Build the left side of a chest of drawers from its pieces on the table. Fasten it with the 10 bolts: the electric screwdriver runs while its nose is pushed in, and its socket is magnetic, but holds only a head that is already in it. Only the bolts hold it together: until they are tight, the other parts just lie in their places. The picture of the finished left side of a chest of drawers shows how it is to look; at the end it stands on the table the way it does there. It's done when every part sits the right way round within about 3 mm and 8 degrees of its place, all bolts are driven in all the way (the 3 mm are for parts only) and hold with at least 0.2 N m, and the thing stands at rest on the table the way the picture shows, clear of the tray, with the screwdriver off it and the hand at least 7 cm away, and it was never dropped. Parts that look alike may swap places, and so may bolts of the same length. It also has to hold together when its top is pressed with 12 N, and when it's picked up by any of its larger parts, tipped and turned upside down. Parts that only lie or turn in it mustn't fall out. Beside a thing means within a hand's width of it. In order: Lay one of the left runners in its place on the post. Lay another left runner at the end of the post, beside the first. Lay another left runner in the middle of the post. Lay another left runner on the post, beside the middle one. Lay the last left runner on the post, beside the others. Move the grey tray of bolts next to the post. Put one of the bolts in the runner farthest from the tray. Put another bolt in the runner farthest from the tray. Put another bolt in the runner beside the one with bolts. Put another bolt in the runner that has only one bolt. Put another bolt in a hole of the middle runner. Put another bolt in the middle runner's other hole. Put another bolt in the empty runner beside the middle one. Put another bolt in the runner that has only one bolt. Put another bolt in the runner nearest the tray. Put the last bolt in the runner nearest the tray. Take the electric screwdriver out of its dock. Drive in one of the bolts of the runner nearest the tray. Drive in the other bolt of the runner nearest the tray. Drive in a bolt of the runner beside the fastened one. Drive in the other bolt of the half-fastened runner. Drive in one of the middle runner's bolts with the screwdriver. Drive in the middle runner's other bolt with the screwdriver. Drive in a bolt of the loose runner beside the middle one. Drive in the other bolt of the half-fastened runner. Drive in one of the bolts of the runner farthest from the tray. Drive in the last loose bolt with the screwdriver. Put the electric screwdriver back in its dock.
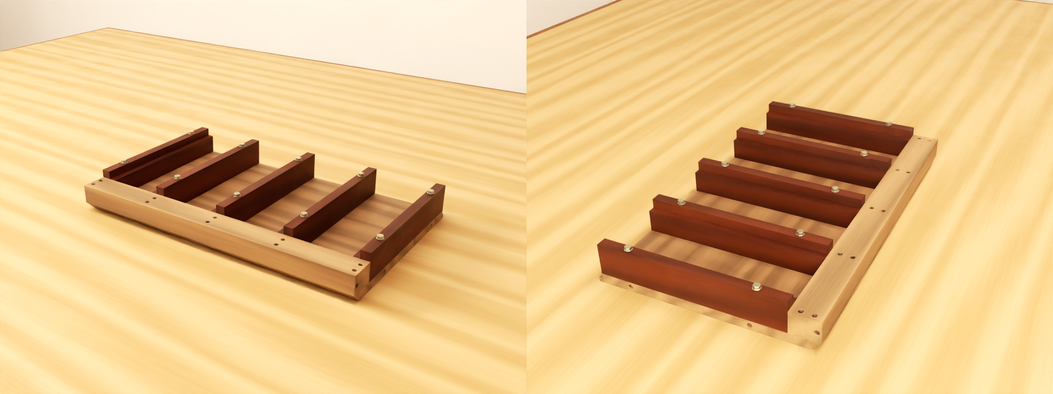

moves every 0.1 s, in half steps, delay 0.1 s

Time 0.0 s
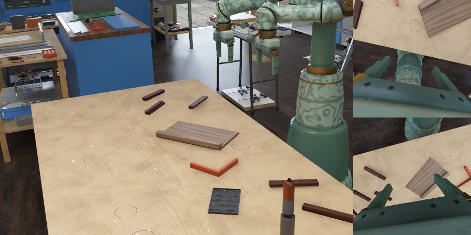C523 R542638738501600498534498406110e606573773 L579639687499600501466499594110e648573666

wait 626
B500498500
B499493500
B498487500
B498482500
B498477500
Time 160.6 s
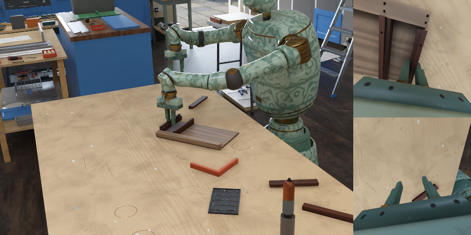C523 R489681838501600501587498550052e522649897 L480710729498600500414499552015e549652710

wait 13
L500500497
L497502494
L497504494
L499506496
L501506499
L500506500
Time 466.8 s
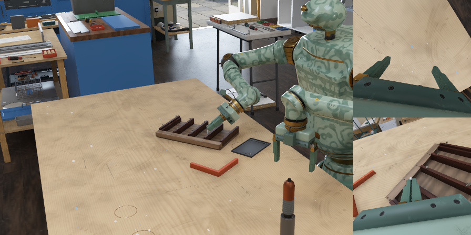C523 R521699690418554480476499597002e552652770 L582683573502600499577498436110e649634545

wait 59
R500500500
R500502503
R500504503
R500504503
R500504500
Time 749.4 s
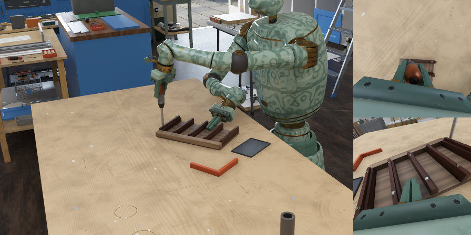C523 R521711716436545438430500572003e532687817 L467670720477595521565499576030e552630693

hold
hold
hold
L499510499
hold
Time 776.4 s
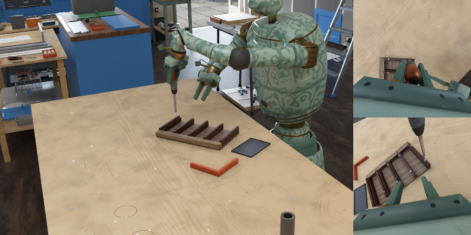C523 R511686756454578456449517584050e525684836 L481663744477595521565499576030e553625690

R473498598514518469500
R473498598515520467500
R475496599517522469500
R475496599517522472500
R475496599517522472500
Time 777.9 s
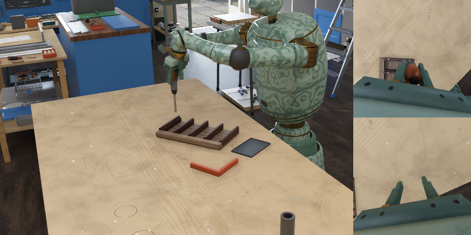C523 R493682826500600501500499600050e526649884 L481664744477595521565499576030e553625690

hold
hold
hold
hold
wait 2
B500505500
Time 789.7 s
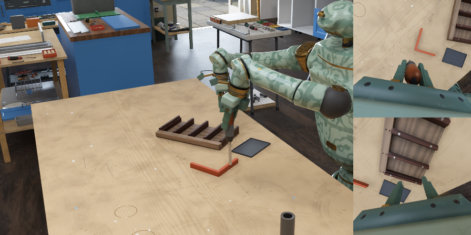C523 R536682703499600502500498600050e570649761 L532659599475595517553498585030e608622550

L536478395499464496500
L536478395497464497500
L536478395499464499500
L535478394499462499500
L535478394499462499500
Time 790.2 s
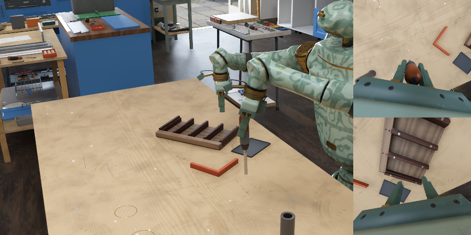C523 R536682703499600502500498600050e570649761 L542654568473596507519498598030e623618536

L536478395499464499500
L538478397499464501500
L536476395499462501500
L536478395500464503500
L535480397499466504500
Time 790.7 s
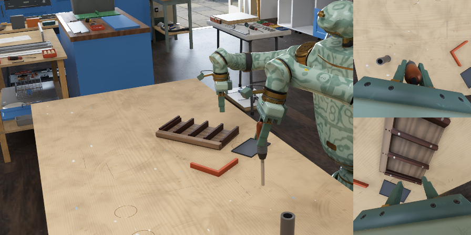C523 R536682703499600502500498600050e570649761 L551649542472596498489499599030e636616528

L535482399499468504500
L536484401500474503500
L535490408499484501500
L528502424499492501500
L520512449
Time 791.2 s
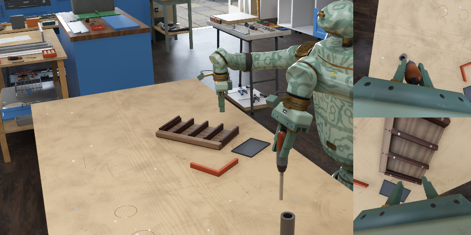C523 R536682703499600502500498600050e570649761 L560646515470595491467498594030e646618524

L510520476
L504520493
hold
hold
hold
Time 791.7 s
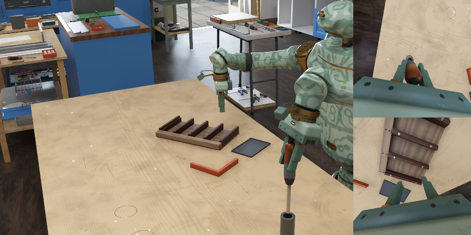C523 R536682703499600502500498600050e570649761 L561650510470595491466499594030e647620523

hold
L501498501
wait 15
L501502501
L501516504
L503532503
L503546500
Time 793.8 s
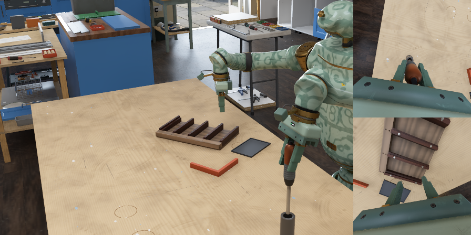C523 R536682703499600502500498600050e570649761 L561654510470595491466499594030e648622523

L503554500
L501558501
L501556501
L503552500
L503542500
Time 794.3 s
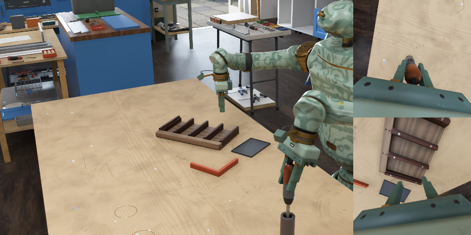C523 R536682703499600502500498600050e570649761 L561668510470595491466499594030e650628522

L501528501
L501518501
L501514501e503498500
L503514500
L503512500
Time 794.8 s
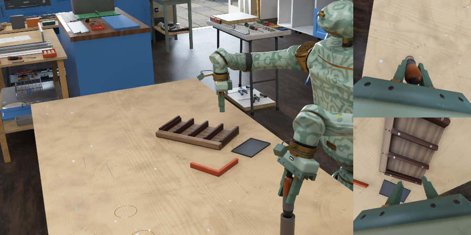C523 R536682703499600502500498600050e570649761 L561676510470595491466499594030e651630521

L501512501
hold
hold
hold
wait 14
L501500501500500500528
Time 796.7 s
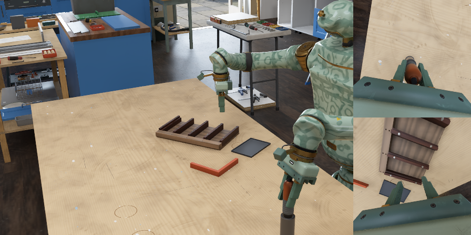C523 R536682703499600502500498600050e570649761 L561678510470595491466499594030e651631521

hold
hold
hold
hold
L501488499
L500474500
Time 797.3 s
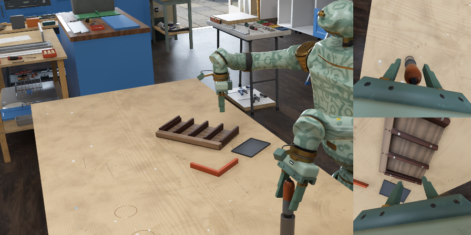C523 R536682703499600502500498600050e570649761 L562678510470595491466499594058e651630521

L501448501
L501424501
L501412501
L501412501
L500430500
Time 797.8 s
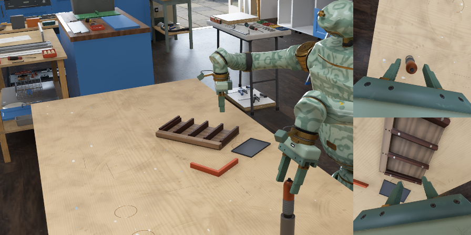C523 R536682703499600502500498600050e570649761 L562661510470595491466498594058e649624522

L500452500
L500474500
hold
L500498500
hold
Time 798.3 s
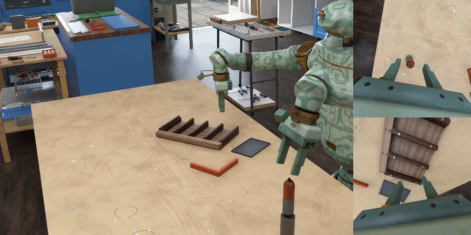C523 R536682703499600502500498600050e570649761 L561652510470595491466499594058e648621523

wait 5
R499492496
R496482487500504500500
R490468476500514500500
R486456466500526500500
R483448460500534500500e467450468
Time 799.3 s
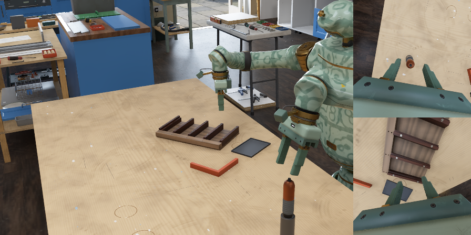C523 R535677699500600502507498600050e566645757 L561652510470595491466499594058e648621523

R483446460500540500500
R483446460500544500500
R483448460499544501500e477446463
R483448460499542501500
R483448460500542500500
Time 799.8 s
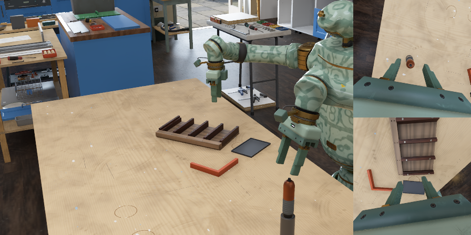C523 R530663688500600502544498590050e559630748 L561652510470595491466499594058e648621523

R483450460500540500500
R481448459499538501500
R486454466499528501500
R490466476501514501500
R493482487
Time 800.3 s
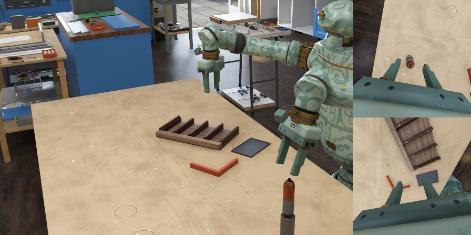C523 R526650678501600502570498571050e556619737 L561652510470595491466499594058e648621523

hold
R500498500 L501498501
R503498500499500501500
hold
hold
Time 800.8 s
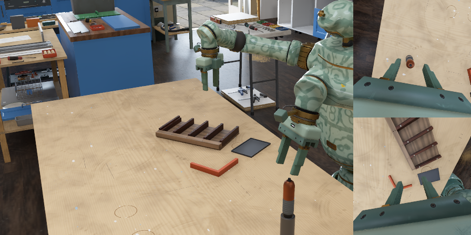C523 R525649677500600502570498571050e556618737 L561652510470595491466499594058e648621523

hold
hold
hold
hold
hold
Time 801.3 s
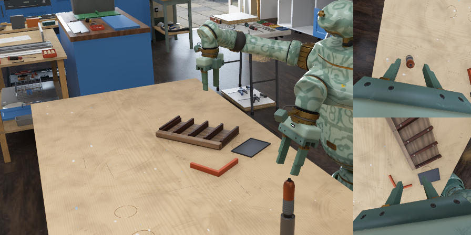C523 R525649677500600502570498571050e556618737 L561652510470595491466499594058e648621523

hold
hold
hold
hold
hold
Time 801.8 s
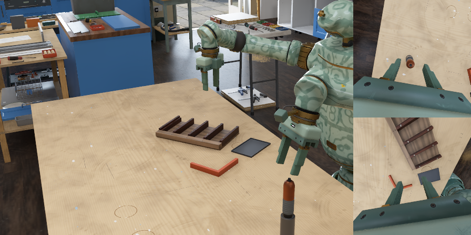C523 R525649677500600502570498571050e556618737 L561652510470595491466499594058e648621523

done
